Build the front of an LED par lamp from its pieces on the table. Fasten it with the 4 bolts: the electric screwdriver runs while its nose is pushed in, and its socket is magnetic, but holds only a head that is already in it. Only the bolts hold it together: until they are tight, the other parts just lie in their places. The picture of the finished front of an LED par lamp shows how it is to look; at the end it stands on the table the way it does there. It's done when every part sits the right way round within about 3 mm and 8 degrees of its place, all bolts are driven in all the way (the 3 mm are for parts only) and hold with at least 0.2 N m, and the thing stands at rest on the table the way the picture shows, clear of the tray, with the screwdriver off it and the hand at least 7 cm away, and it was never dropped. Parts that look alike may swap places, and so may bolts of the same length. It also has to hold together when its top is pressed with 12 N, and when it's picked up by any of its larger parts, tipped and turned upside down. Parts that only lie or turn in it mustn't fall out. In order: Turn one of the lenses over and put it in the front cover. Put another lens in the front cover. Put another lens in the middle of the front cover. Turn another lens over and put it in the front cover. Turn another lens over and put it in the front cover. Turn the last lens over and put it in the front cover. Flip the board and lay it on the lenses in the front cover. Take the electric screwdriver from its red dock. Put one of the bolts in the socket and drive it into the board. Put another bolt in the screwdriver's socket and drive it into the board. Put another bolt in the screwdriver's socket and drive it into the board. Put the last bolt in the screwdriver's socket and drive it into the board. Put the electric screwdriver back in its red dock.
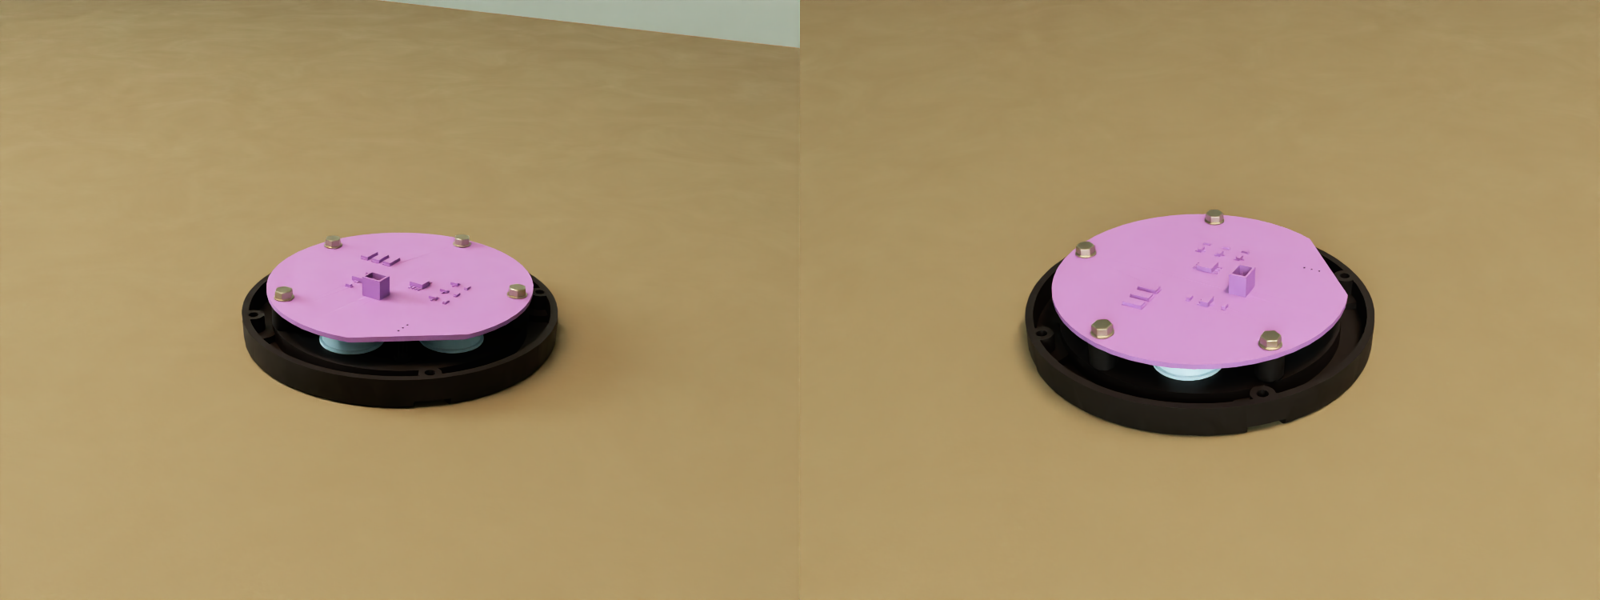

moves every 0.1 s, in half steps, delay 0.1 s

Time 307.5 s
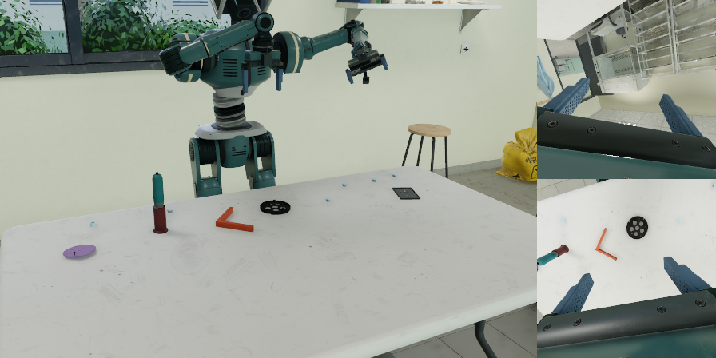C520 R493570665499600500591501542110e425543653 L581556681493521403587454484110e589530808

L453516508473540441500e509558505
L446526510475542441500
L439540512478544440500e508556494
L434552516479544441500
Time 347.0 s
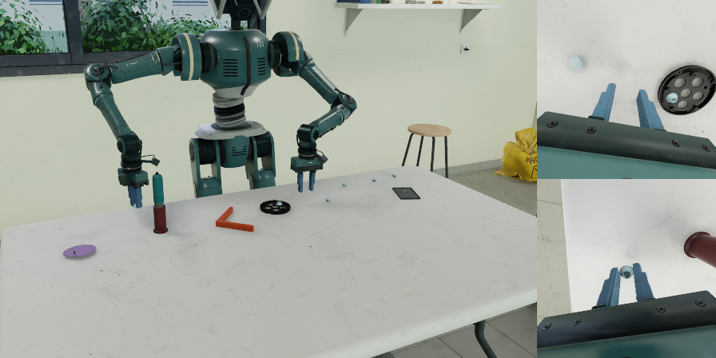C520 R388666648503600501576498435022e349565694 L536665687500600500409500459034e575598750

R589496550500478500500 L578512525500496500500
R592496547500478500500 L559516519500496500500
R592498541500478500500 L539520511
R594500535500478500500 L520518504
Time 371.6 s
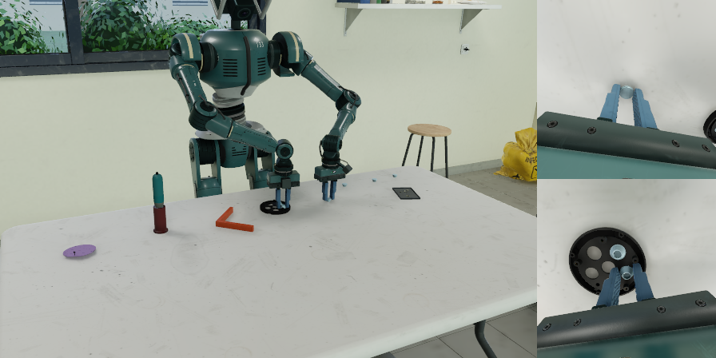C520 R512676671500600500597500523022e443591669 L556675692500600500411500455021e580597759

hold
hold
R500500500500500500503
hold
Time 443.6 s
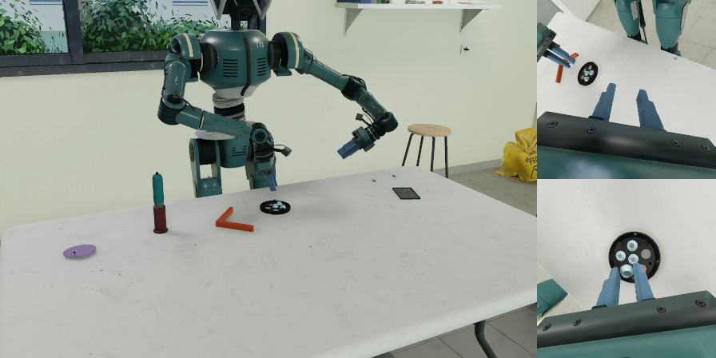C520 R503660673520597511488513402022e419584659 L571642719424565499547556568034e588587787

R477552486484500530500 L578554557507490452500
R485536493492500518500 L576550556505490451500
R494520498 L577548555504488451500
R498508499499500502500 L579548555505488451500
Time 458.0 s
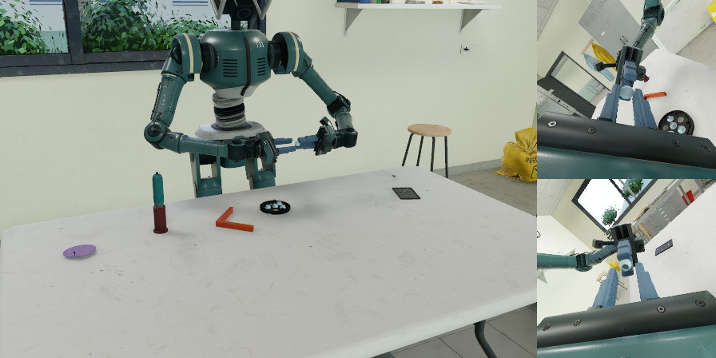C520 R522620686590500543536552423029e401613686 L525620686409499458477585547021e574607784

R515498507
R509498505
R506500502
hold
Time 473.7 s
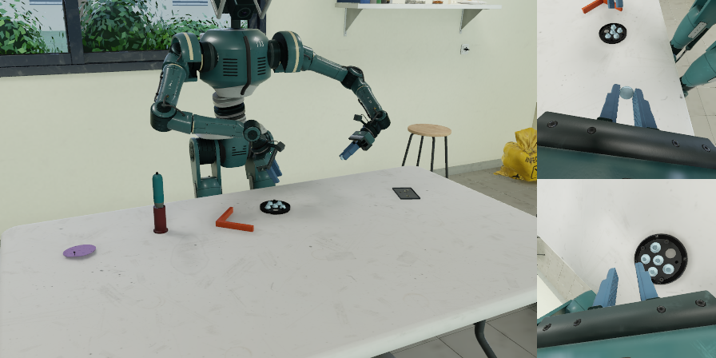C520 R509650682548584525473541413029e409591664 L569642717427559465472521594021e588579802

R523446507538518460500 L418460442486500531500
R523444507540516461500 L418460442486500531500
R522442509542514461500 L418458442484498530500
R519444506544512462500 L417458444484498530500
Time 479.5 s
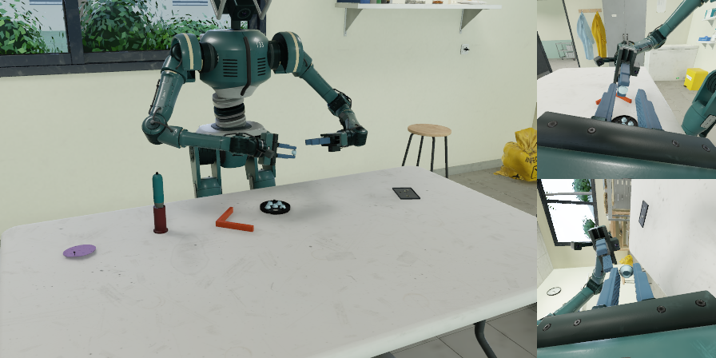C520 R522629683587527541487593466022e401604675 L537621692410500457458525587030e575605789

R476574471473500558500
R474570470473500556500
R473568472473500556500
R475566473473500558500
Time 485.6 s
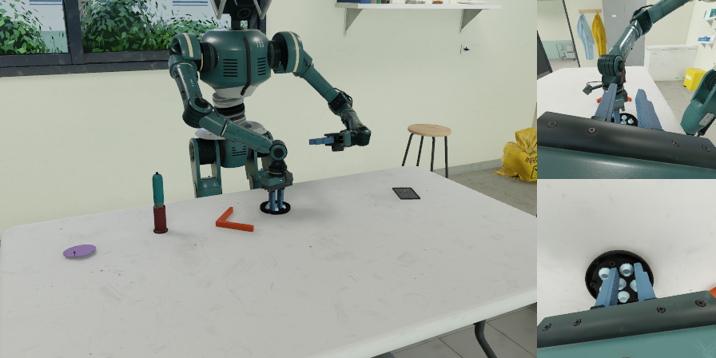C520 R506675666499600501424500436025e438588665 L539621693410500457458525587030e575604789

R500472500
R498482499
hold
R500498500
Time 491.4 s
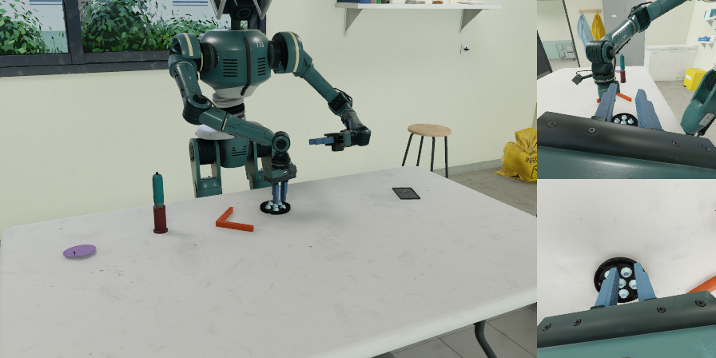C520 R510665659500600501423501436025e439585663 L539621693410500457458525587030e576604789

R516486470
R509492478
R506496489
hold
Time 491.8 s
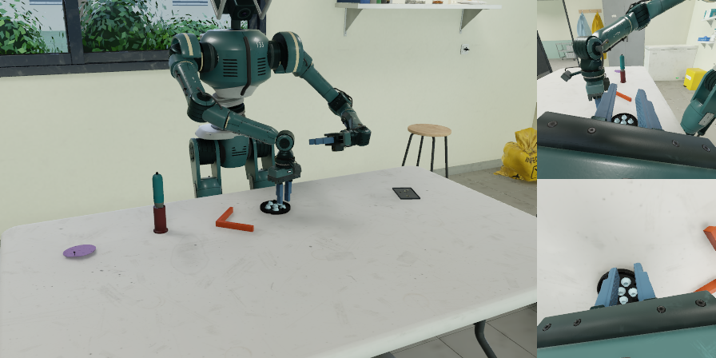C520 R512663653500600501423501436025e442583664 L539621693410500457458525587030e576604789

R500500500
hold
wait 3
B500498500
B500495500
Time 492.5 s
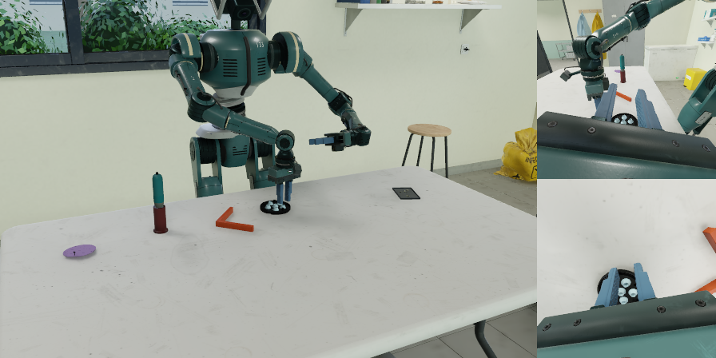C520 R513663653501600501424501436025e443583664 L539621693410500457458525587030e576604789

B500491500
B500487500
B500482500
B500478500
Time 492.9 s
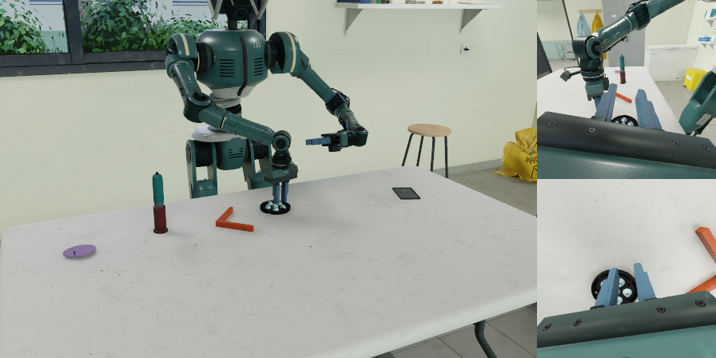C520 R509663651500600501423501436025e439583662 L535621691410500457458525587030e572604788

B500475500
B501472500
B501469500
B500467500
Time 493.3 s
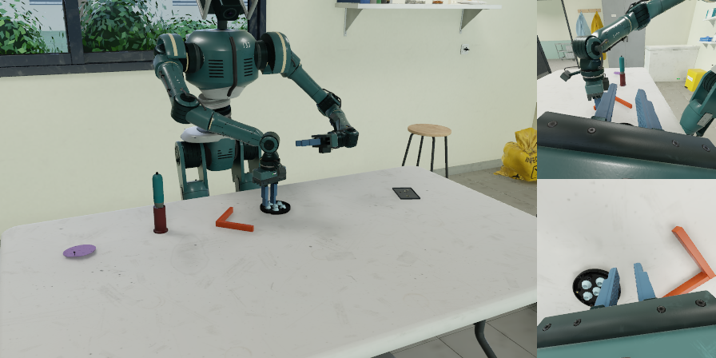C520 R498663646500600501423501436025e430583658 L525621686410500457458525587030e563604783

B500465500
L500498500 B500464500
B500463499
B500462499
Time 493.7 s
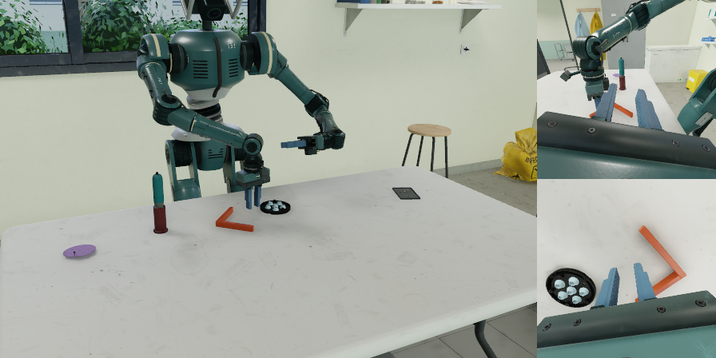C520 R484663639500600501423501436025e416583651 L511621680410500457458525587030e549604777

B501462500
B501463500
B500464500
B500464500
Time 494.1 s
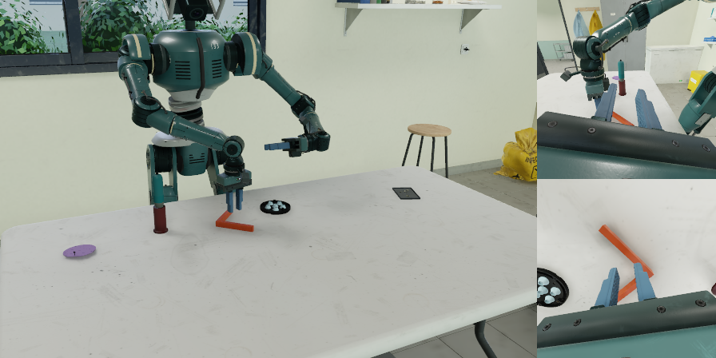C520 R470663632501600501423501436025e401583644 L496620672410500457458525587030e535604769

B500466500
B500469500
B500472500
B501475500
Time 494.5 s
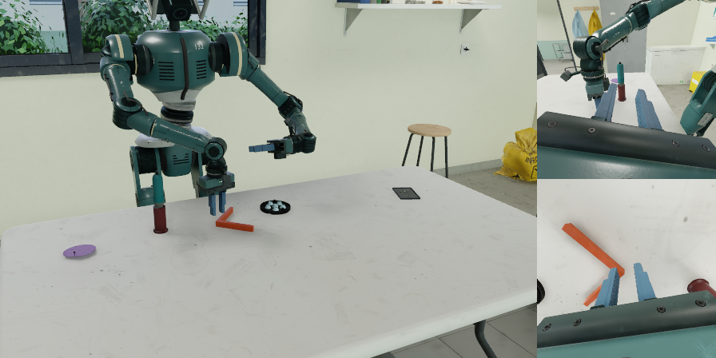C520 R456663626501600501423501436025e388583638 L483620666410500457458525587030e521604763

B501478500
B500481500
B500485500
B500489500
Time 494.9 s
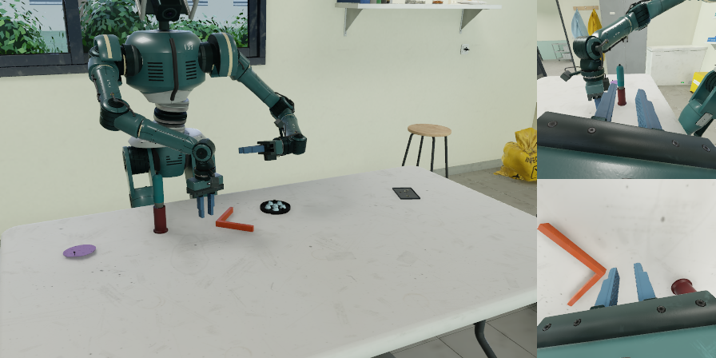C520 R448663622501600501423501436025e379583633 L475620662410500457458525587030e512604758

B500494500
hold
hold
hold
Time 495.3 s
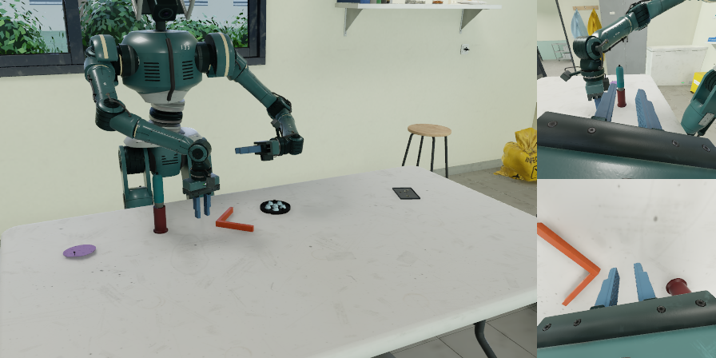C520 R446663621501600501423501436025e376583632 L473620661410500457458525587030e509604757

hold
hold
hold
hold
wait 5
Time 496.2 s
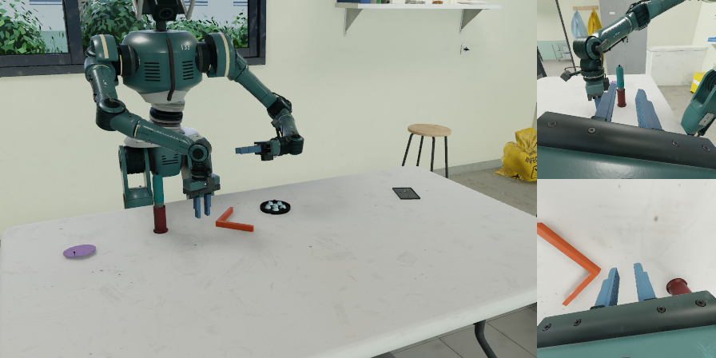C520 R446663621501600501423501436025e376583632 L473620661410500457458525587030e510604757

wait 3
R496494499500500500540
R485476495500500500540
R480454491500500500540
R487428494500500500540
R499408497500500500540
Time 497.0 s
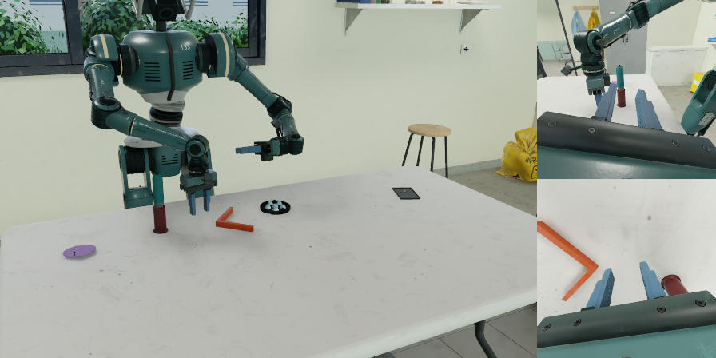C520 R444658620501600500423501436046e373580630 L473620661410500457458525587030e510604757

R502402501500500500540
R501402503502500501540
R501400503502500501537
R496406499
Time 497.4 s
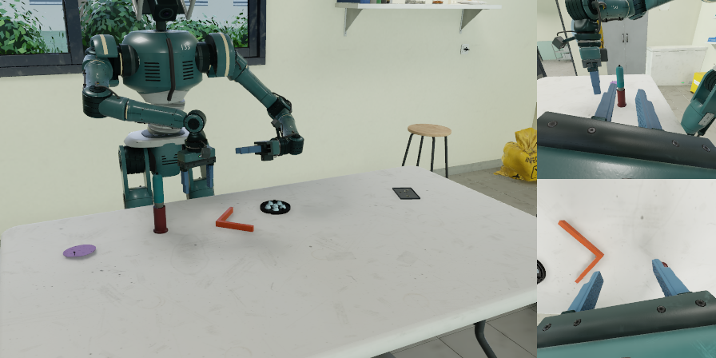C520 R444637620501600500423501436082e369570625 L473620661410500457458525587030e510604757

R484416493
R463436486500502500500
R435466474
R418488467502502501500
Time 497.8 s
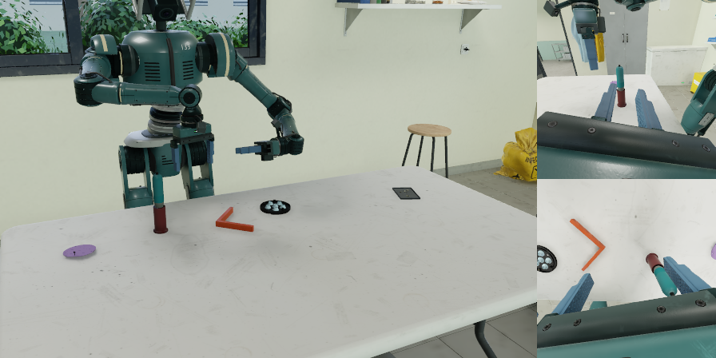C520 R440619619501600500423501436110e364562622 L473620661410500457458525587030e510604757

R409496462502502501500
R406498461499502502500
R407500461499502502500
R409502462500502500500
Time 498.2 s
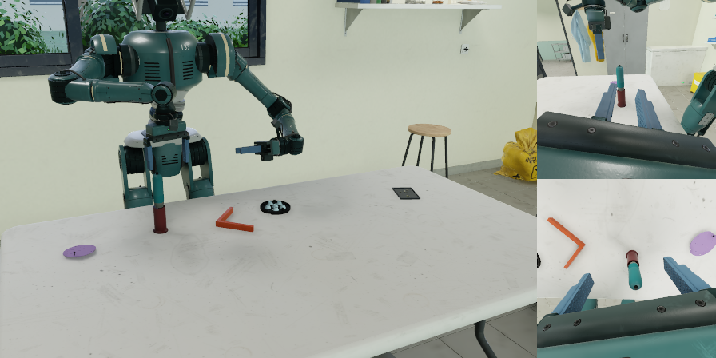C520 R420617611501600500422501437110e346561621 L473620661410500457458525587030e510604757

R409502464500502500500
R407500463500504500500
R409500464
R407502461
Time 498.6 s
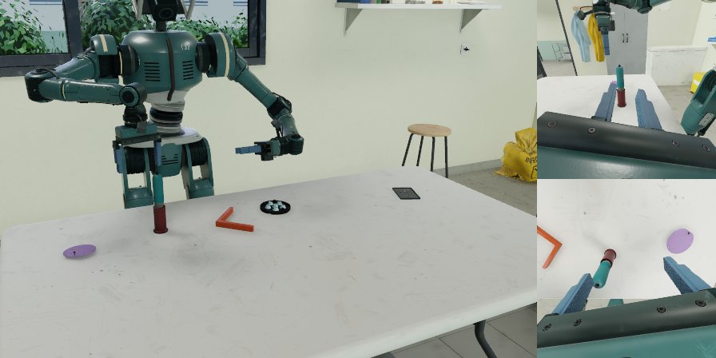C520 R400617603501600500421501439110e328560624 L473620661410500457458525587030e510604757

R406504461501502503500
R407504461
R411504464500504500500
R414502466
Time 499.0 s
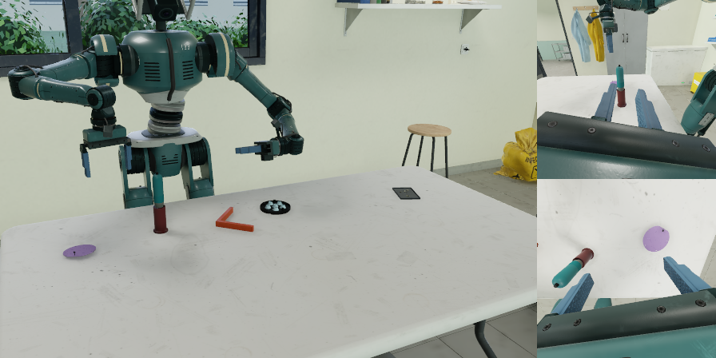C520 R380618595501600501420501440110e314559630 L473620661410500457458525587030e510604757

R416500466e458488524
R426506469500502500500
R442522477
R463542486
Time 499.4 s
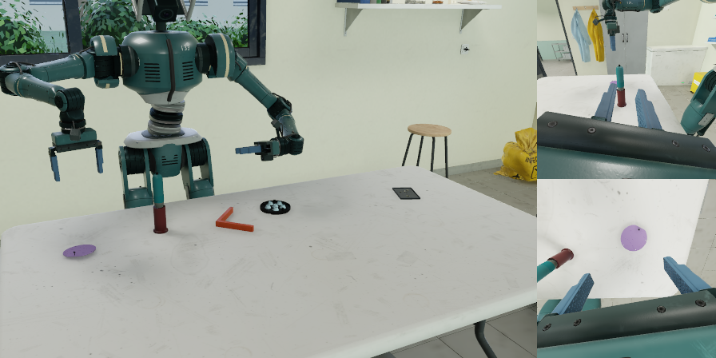C520 R362618588501600501419501441110e305557635 L473621661410500457458525587030e510605757

R483560494
R496572499
R501578498
R501580498
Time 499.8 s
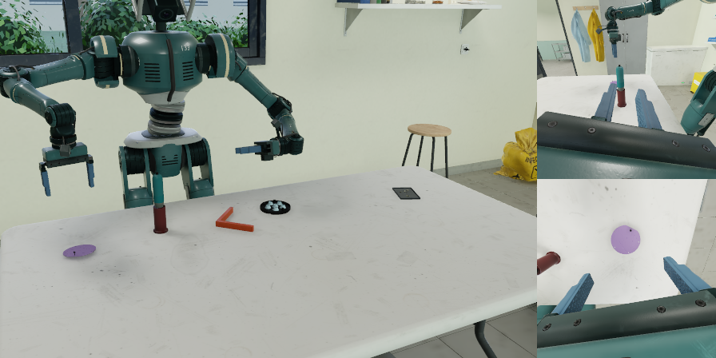C520 R357630586501600501419501442110e304561636 L473620661410500457458525587030e510604757

R501580498
R501576498
R501574498
R498564499
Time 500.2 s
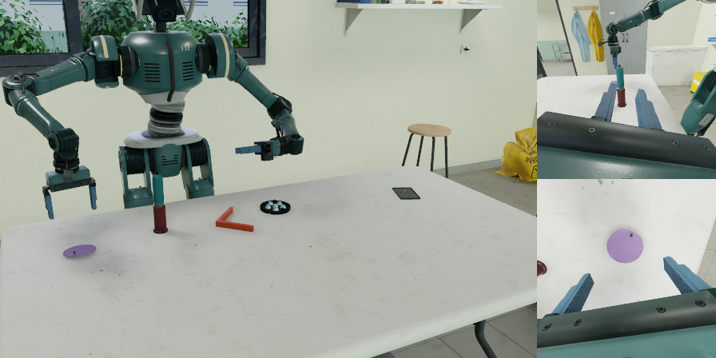C520 R357648585501600501419501442110e307567635 L473620661410500457458525587030e510604757

R497548501
R497528501
R497512501
hold
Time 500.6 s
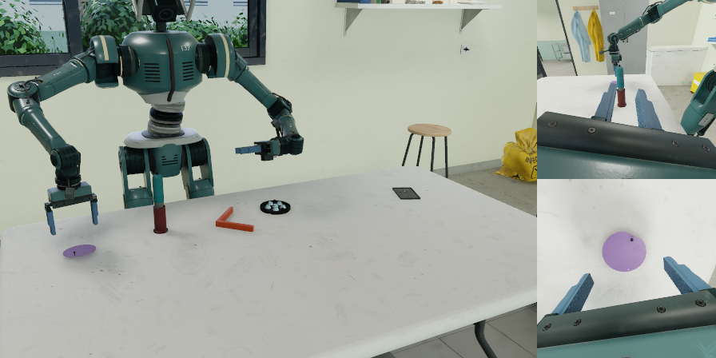C520 R357659585501600501419501442110e310571634 L473620661410500457458525587030e510604757

hold
hold
hold
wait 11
R502508501496500499500
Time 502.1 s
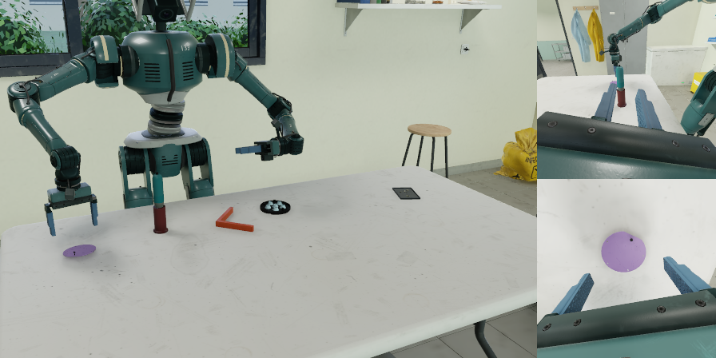C520 R357659585501600501419501442110e310572634 L473620661410500457458525587030e510605757

R503522503493502496500
R503538505490502492500
R503552505486500491500
R503550503488500492500
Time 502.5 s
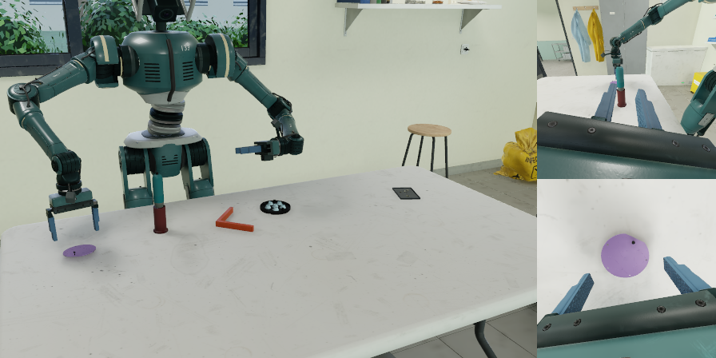C520 R357665586505600495418501442110e309573635 L473620661410500457458525587030e510605757

R504536501
R503518499
R503506499498500499500
hold
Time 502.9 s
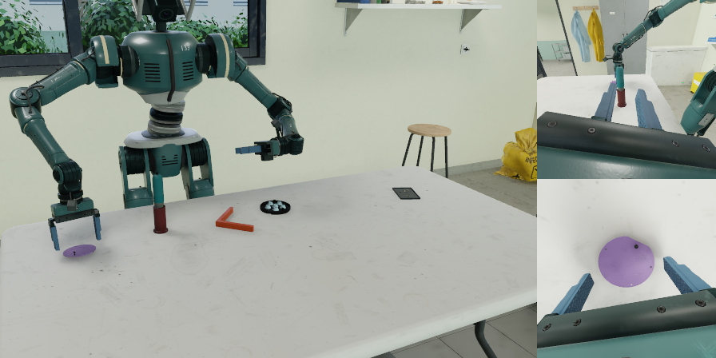C520 R358671586507599491418501442110e310577636 L473620661410500457458525587030e510605757

hold
R500500500
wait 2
R500502500
R500508500
R501516498
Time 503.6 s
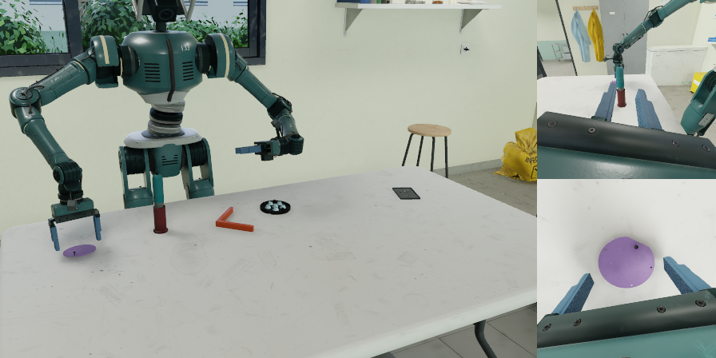C520 R358672586508599490418500442110e309577637 L473620661410500457458525587030e510605757

R501524496
R501524496
R502518501
R502508501500500500478
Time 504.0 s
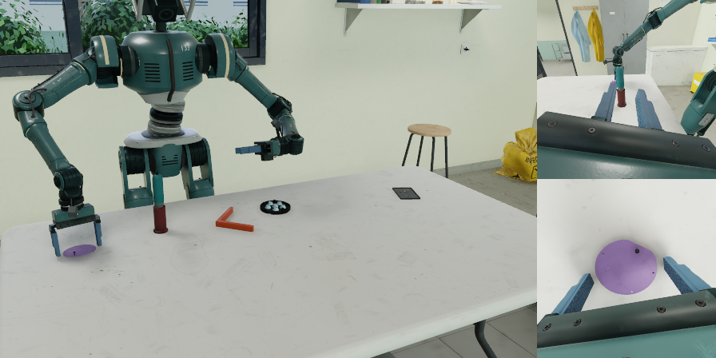C520 R358676586508599490418501442110e312579636 L473620661410500457458525587030e510605757

hold
hold
hold
hold
